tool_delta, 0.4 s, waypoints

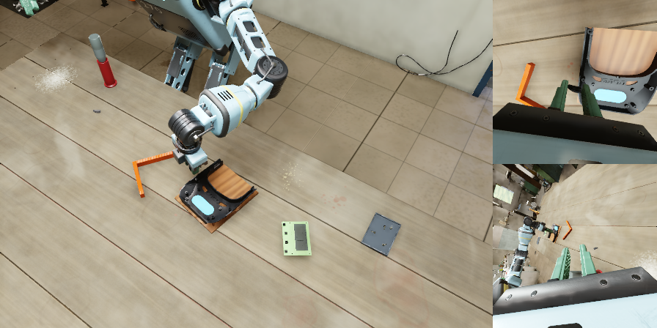R -677 734 1158, 40 51 -76, -81 59 -3, 19. L -167 976 722, -6 99 15, 59 15 -79, 26. Base. Camera 1062, -1 80 60, 100 1 0

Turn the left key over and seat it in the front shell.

R500500500 L510548525481496505495 B500500500
